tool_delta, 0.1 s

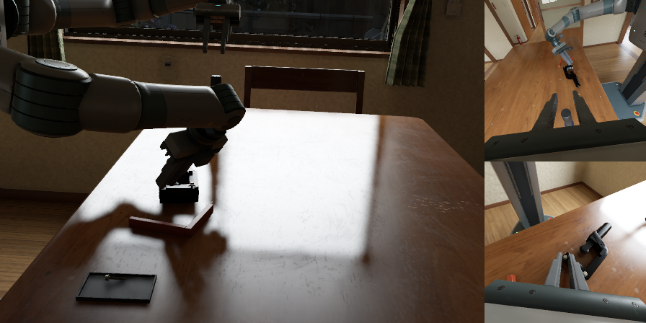R -146 435 1162, -46 76 47, 70 -1 71, 17. L -71 204 1624, -3 59 -80, -100 0 4, 38. Base. Camera 490, 1 31 95, 100 -4 0

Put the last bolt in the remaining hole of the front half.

R502500496 L500500500 B500500500
